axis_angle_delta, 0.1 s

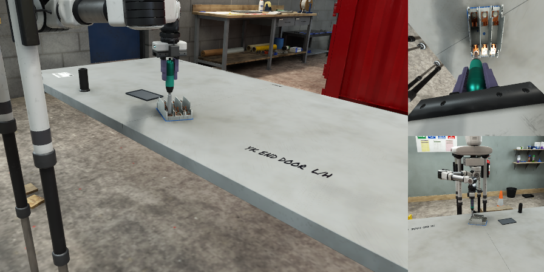R 595 -109 921, 0 0 -100, 97 -25 0, 30. Base. Camera -193 -1081 1210, 65 65 -38, 72 -69 4

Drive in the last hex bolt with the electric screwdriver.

position: -0.1 -0.1 -0.5; rotation: -0.35 0.92 -0.18 0.3; gripper: 0.1
base: 0.0 0.0 0.0
